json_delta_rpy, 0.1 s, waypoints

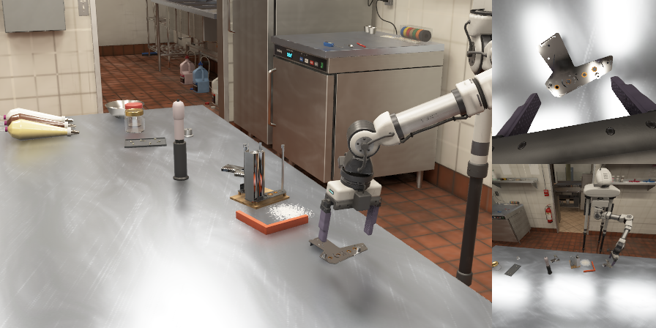R 731 156 60, 5 -15 -99, -100 -6 -5, 108. Base. Camera 1420 1350 648, -34 -89 -30, -93 36 -1

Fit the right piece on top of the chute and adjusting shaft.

{"arm": {"position": {"x": 4.4, "y": -4.2, "z": -35.2}, "rotation": {"roll": 0.5, "pitch": -0.1, "yaw": 1.2}}, "base": {"forward": -0.3, "left": 0.5, "turn_left": 0.0}}
